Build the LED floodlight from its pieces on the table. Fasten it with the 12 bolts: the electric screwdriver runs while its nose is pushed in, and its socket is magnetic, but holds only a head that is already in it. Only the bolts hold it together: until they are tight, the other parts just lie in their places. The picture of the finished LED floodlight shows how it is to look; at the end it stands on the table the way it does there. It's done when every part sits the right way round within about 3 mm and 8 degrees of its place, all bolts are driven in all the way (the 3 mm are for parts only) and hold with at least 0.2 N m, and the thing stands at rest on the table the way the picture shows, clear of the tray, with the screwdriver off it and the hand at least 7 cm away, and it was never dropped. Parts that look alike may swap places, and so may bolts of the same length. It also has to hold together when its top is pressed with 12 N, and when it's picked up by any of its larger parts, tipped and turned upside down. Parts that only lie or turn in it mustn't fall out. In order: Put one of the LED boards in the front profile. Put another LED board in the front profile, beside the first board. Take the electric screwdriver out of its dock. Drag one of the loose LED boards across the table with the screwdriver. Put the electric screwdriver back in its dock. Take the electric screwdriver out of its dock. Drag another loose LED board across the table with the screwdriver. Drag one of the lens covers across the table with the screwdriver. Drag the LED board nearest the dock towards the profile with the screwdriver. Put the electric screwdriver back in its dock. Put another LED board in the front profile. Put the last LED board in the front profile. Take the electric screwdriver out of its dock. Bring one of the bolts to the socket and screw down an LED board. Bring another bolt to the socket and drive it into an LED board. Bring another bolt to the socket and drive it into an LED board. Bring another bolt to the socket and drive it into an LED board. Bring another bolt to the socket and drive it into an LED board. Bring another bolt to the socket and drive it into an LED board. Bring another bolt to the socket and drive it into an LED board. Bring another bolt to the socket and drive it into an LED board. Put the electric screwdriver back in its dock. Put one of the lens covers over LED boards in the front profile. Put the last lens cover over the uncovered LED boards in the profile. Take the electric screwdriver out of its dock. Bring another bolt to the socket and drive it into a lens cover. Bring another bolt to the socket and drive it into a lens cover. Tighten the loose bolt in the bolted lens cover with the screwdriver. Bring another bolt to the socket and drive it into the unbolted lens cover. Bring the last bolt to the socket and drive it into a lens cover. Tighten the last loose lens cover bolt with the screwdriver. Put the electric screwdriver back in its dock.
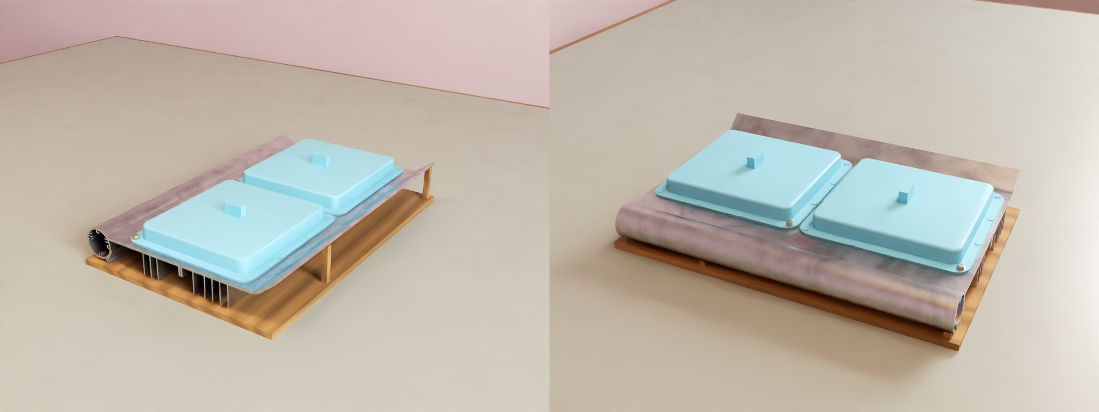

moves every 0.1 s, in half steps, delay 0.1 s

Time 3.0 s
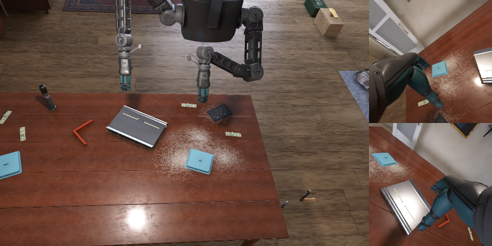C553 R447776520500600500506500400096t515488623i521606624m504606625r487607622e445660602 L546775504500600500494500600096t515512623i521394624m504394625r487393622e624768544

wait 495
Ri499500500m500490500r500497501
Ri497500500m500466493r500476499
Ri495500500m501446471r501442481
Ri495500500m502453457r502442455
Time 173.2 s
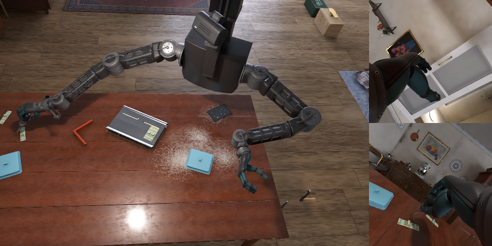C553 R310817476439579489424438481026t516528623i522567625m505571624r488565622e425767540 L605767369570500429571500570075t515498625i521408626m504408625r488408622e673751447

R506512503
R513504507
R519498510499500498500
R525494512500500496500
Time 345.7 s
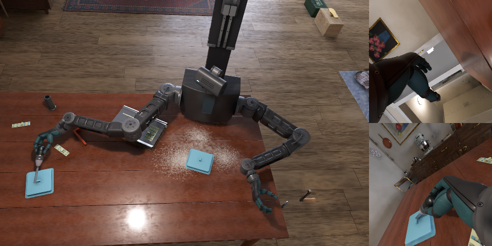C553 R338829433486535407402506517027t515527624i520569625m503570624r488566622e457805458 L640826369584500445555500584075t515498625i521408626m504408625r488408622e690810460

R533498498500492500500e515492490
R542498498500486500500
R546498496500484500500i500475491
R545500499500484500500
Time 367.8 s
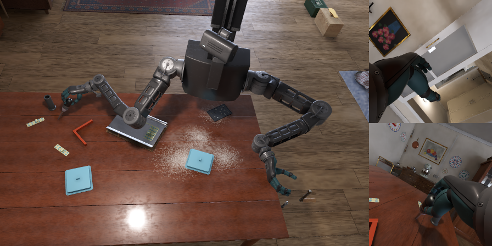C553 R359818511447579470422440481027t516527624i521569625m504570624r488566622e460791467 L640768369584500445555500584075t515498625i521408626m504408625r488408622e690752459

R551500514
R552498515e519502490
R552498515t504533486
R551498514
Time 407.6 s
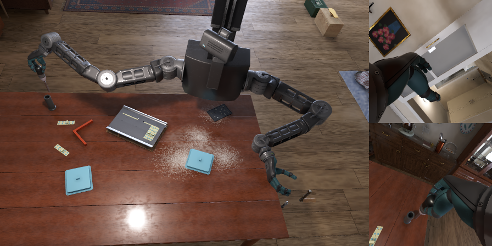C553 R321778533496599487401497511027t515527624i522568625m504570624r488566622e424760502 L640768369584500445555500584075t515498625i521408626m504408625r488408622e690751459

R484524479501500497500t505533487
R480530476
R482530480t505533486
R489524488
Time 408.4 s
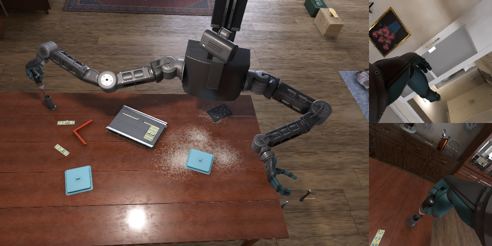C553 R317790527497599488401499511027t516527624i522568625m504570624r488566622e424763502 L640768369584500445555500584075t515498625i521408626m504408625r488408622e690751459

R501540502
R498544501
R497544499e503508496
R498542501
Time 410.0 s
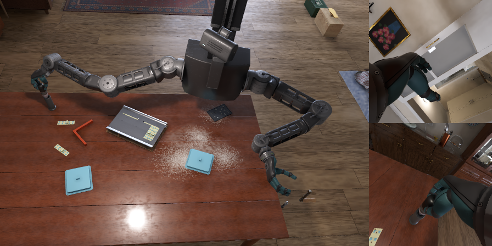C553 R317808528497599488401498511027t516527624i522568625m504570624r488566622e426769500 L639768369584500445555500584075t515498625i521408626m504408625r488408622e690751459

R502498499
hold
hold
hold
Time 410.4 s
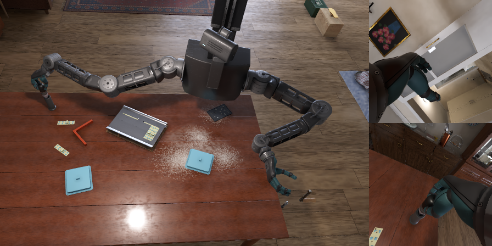C553 R317808527497599488401499511027t516527624i522568625m504570624r488566622e426769500 L640768369584500445555500584075t515498625i521408626m504408625r488408622e690751459

Ri497477491
hold
hold
hold
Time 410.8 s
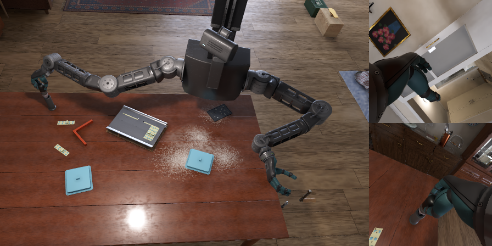C553 R317808527497599488401498511027t517527624i519569625m504570624r488566622e426769500 L640768369584500445555500584075t515498625i521408626m504408625r488408622e690751459

Ri501477492
hold
Rt502533486
hold
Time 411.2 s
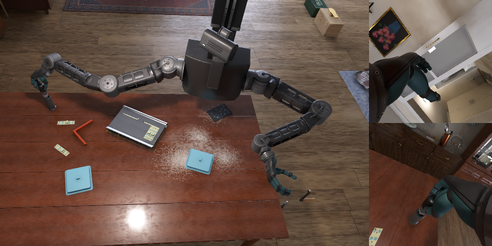C553 R317808527497599488401498511027t517527624i521568625m504570624r488566622e426769500 L640768369584500445555500584075t515498625i521408626m504408625r488408622e690751459

hold
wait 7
Ri499477491
hold
hold
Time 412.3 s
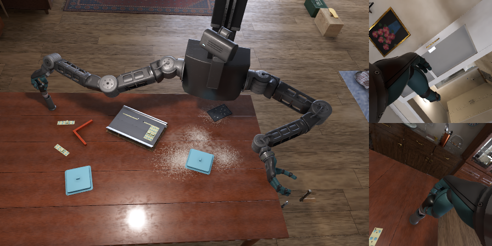C553 R317808527497599488401499511027t516527624i521568625m504570624r488566622e426769500 L640768369584500445555500584075t515498625i521408626m504408625r488408622e690751459

hold
Ri499477492
Rt502533486
hold
hold
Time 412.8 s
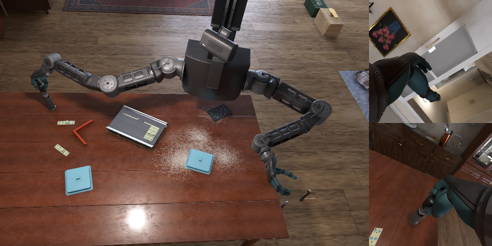C553 R317808527497599488401499511027t515527624i521568625m504570624r488566622e426769500 L640768369584500445555500584075t515498625i521408626m504408625r488408622e690751459

hold
hold
hold
hold
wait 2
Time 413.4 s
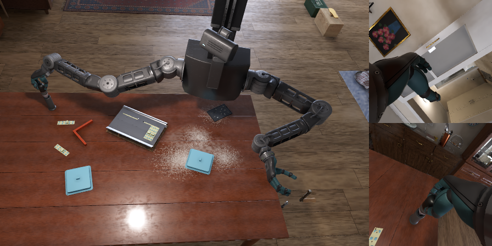C553 R317808527497599488401499511027t515527624i521568625m504570624r488566622e426769500 L640768369584500445555500584075t515498625i521408626m504408625r488408622e690751459

hold
hold
hold
hold
hold
hold
Rt504533487
hold
Rm501489496
Rt504533486
hold
hold
hold
hold
Rm501489496
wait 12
Rt505533486
hold
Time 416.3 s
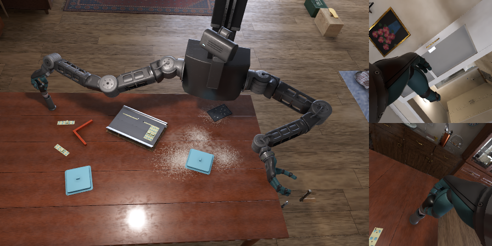C553 R317808527497599488401499511027t515527624i521568625m504570624r488566622e426769500 L640768369584500445555500584075t515498625i521408626m504408625r488408622e690751459

hold
hold
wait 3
Rt503534486
hold
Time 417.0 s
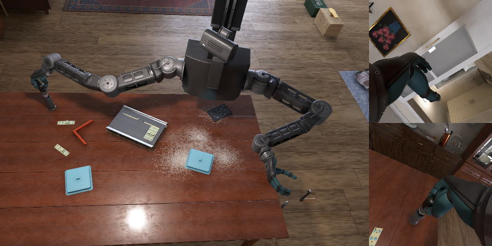C553 R317808527497599488401499511027t516527624i521568625m504570624r488566622e426769500 L640768369584500445555500584075t515498625i521408626m504408625r488408622e690751459

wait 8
R500496500
R500492500
R499492498
R500494496
R500496496
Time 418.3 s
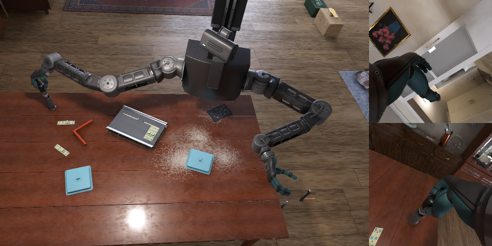C553 R317807527497599488401499511027t516527624i521568625m504570624r488566622e426768500 L640768369584500445555500584075t515498625i521408626m504408625r488408622e690751459

hold
R497500499
R498504501
R500506500
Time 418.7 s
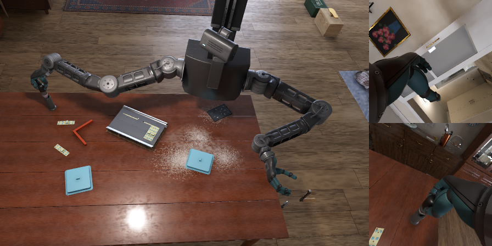C553 R317807526497599488401499511027t516527624i521568625m504570624r488566622e426768500 L640768369584500445555500584075t515498625i521408626m504408625r488408622e690751459

R500506500
R500498500
hold
hold
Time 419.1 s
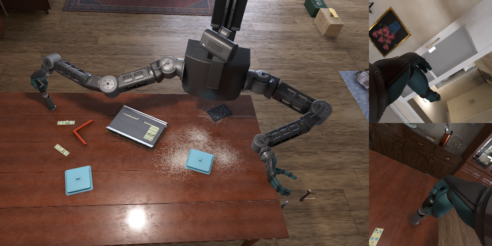C553 R317808527497599488401499511027t516527624i521568625m504570624r488566622e426769500 L640768369584500445555500584075t515498625i521408626m504408625r488408622e690751459

hold
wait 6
R500494500
R500488500
R501490502
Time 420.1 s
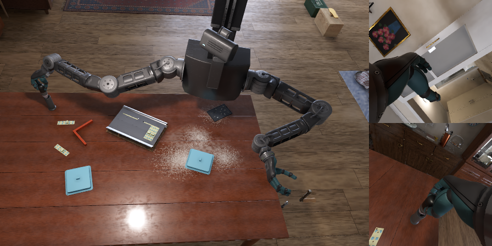C553 R317807527497599488401499511027t516527624i521568625m504570624r488566622e426769500 L640768369584500445555500584075t515498625i521408626m504408625r488408622e690751459

R504496503
hold
hold
R498500501
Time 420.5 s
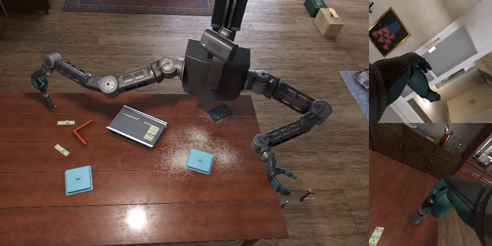C553 R318807527497599488401499511027t516527624i521568625m504570624r488566622e426769499 L640768369584500445555500584075t515498625i521408626m504408625r488408622e690751459

R498502501
R501504502
R500504500
R497504499
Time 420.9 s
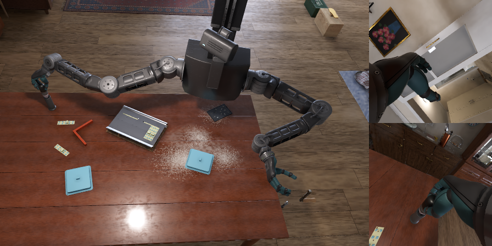C553 R318808527497599488401499511027t516527624i521568625m504570624r488566622e427769499 L640768369584500445555500584075t515498625i521408626m504408625r488408622e690751459

R497504499
R498504501
R500504500
R500504500
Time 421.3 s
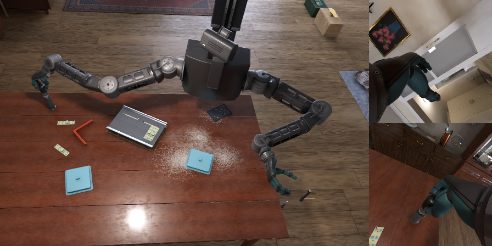C553 R318809527497599488401499511027t516527624i521568625m504570624r488566622e427770499 L640768369584500445555500584075t515498625i521408626m504408625r488408622e690751459

R500506500
R500506500
R500504500
R500498500
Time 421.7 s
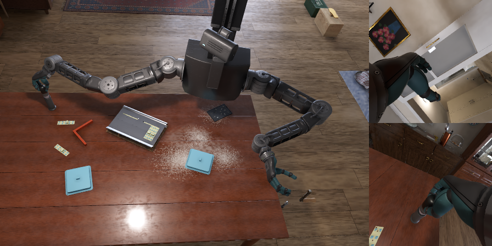C553 R318810527497599488401499511027t516527624i521568625m504570624r488566622e427770499 L640768369584500445555500584075t515498625i521408626m504408625r488408622e690751459

hold
hold
hold
hold
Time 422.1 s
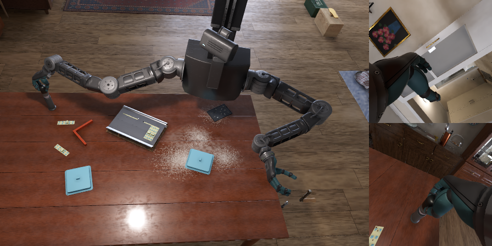C553 R318810527497599488401499511027t516527624i521568625m504570624r488566622e427770499 L640768369584500445555500584075t515498625i521408626m504408625r488408622e690751459

hold
hold
hold
hold
hold
hold
Rm501490497
hold
hold
hold
hold
hold
hold
hold
hold
hold
hold
hold
hold
hold
hold
Rt504534486
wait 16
Rt503528490i499481494m500491497
Rt501511497i499493498m500497499
Rt500499500i500501500m500501500r500501500
Rt500497500i500503500m500503500r500503500
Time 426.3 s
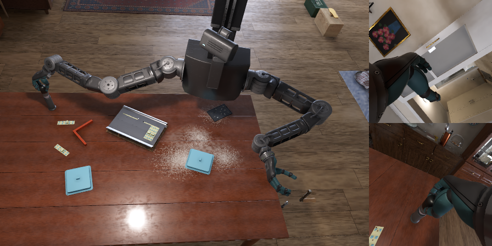C553 R318810527497599488401499511029t516526624i521569625m504571624r488566622e427770499 L640768369584500445555500584075t515498625i521408626m504408625r488408622e690751459

R500500500t500496500i500504500m500505500r500506500
Rt500493500i500506500m500506500r500508500
Ri500504500m500504501
Rt500497500i500501500m500499501
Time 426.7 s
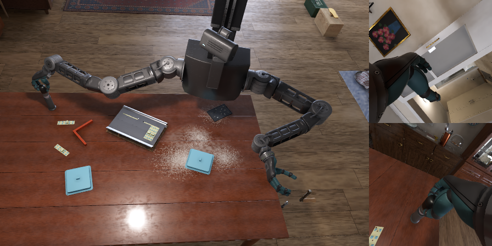C553 R318810527497599488401499511042t516519624i522575625m504577625r488574622e427770499 L639768369584500445555500584075t515498625i521408626m504408625r488408622e690751459

Rt500494500i499505500m500503500r500507500
Rt500488500i499512500m500510500r500513500
Ri500511500
hold
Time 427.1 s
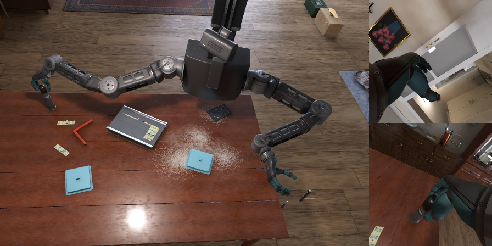C553 R318810527497599488401499511062t515509624i521586625m504585625r488586622e427770499 L639768369584500445555500584075t515498625i521408626m504408625r488408622e690751459

Rr500502500
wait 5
R500498500
R501484502
R503466501
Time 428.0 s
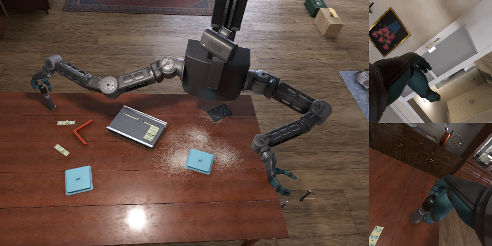C553 R318810527497599488401499511066t515506624i521587625m504587625r488587622e427770499 L640768369584500445555500584075t515498625i521408626m504408625r488408622e690751459

R503448501
R503440501
R503434501
R502434499
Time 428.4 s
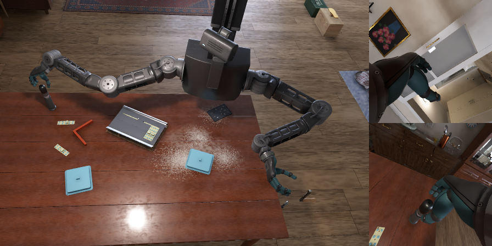C553 R319800527497599488401498511066t515506624i521587625m504587625r488587622e426767499 L640768369584500445555500584075t515498625i521408626m504408625r488408622e690751459

R500440500
R500452500
R500472500
hold
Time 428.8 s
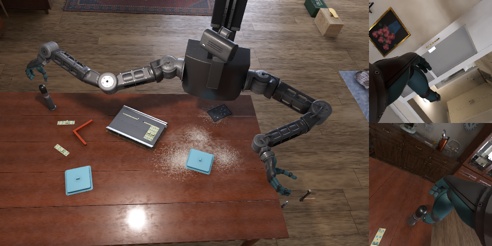C553 R319787527497599488401498511066t515506624i521587625m504587625r488587622e425763500 L639768369584500445555500584075t515498625i521408626m504408625r488408622e690751459

hold
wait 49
Rt500499500i500501500
Rt499495501i498506501m500489498r500494499
Rt499489501i496512501m500466480r500472490
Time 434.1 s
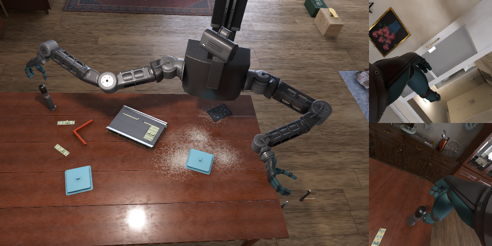C553 R319786527497599488401499511066t515506624i521587625m504587625r488587622e425762500 L640768369584500445555500584075t515498625i521408626m504408625r488408622e690751459

Rt500485499i495515498m501461462r502455466
Rt500487498i496510497m502473459r503464451
Rr502485459
Rt500497499
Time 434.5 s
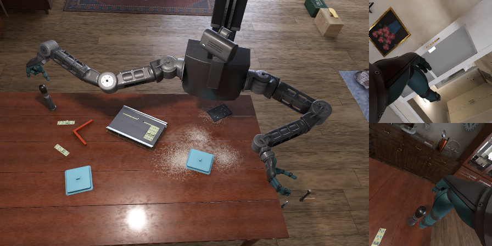C553 R319786527497599488401499511069t515489623i516601625m506544583r490540578e425762500 L640768369584500445555500584075t515498625i521408626m504408625r488408622e690751459

Rm500500495
Rm500501496
hold
hold
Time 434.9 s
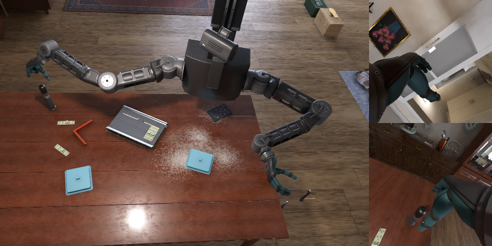C553 R319786527497599488401499511070t515488623i515601625m506544575r490540567e425762500 L640768369584500445555500584075t515498625i521408626m504408625r488408622e690751459

Rt501515501i500489500
Rt501517499
Rt500515495i500491498
Rt500511489i500490487
Rt500511485i500488482
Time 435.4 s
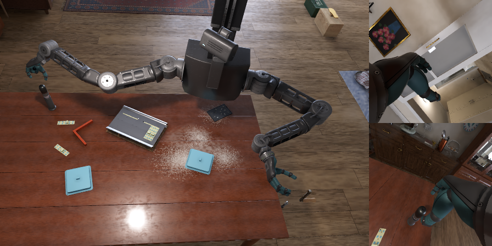C553 R319786527497599488401499511045t516506620i515589624m506544575r490540567e425762500 L640768369584500445555500584075t515498625i521408626m504408625r488408622e690751459

Rt501512488i501490486
Rt501513493i502491494
Ri501490499
Rt501510500i501488500
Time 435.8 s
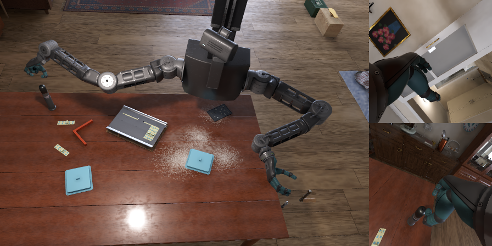C553 R319786527497599488401499511024t517520607i516575608m506544575r490540567e425762500 L639768369584500445555500584075t515498625i521408626m504408625r488408622e690751459

Ri501495500
Ri501496500
Rt499497499i500498499r500500499
Rt500502497i501490496m500500498r500500498
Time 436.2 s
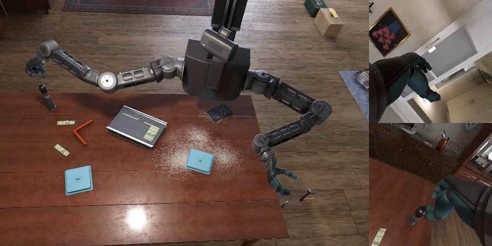C553 R319786527497599488401499511009t517530607i518565608m506544575r490540567e425762500 L639768369584500445555500584075t515498625i521408626m504408625r488408622e690751459

Rt501511494i503484492m500500497r500500497
Rt502518492i504482490m500500497r500500497
Rt500498502i498508504m500500502r500500502
Rm500500502
